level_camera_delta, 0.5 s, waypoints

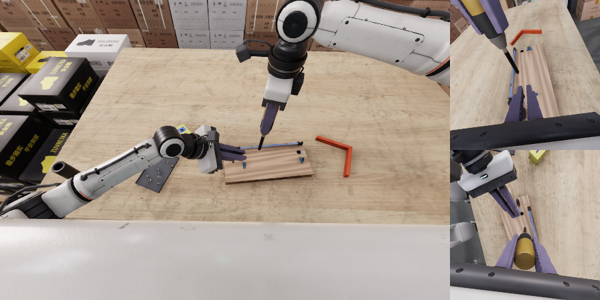R 118 385 322, 1 100 0, 30 0 95, 34. L 54 517 292, 72 66 23, 17 15 -97, 9. Base. Camera 595, 0 86 52, 100 0 0

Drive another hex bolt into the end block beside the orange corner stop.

R431517537501468500490 L381500496508519546501 B500500500
